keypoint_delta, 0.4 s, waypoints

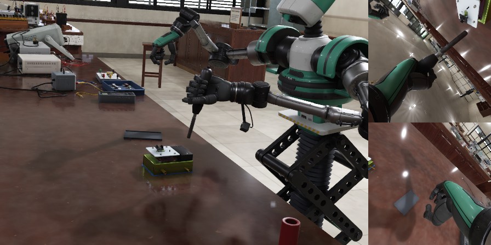R -65 262 1796, 1 100 0, -93 1 -36, 5, tips 18 32 107, 18 62 108, 7 43 75, -10 40 66, -21 39 59. L 23 269 1310, -83 -3 -56, 56 -3 -83, 0, tips 35 -64 103, 20 -39 66, 5 -38 66, -9 -33 62, -22 -32 59. Base. Camera 540, 2 26 97, 100 -8 0

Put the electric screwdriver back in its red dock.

R500500500505500502496500499t499500500i500499500m500500500r500500500l500500500 L548496379533480468527479464t500499499i500494492m500493493r499492493l499491488 B500500500
